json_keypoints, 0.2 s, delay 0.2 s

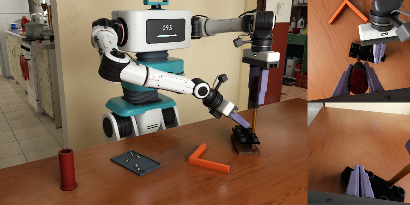R 487 116 62, 21 76 -62, 97 -26 1, 2. L 559 71 187, 0 0 -100, -97 26 0, 32. Base. Camera 1189 -802 480, -78 55 -29, 58 82 0
{"right": {"points": [462.4, 24.4, 136.1, 476.8, 118.5, 62.1, 498.2, 112.7, 62.3]}, "left": {"points": [558.7, 70.9, 306.6, 533.5, 78.0, 186.7, 583.8, 64.6, 186.6]}, "base": [0.0, 0.0, 0.000]}

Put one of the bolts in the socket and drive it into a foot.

{"right": {"points": [461.4, 23.9, 127.7, 473.2, 116.7, 51.4, 498.4, 109.8, 51.4]}, "left": {"points": [558.4, 71.1, 305.1, 538.0, 76.9, 185.1, 578.6, 66.1, 185.0]}}
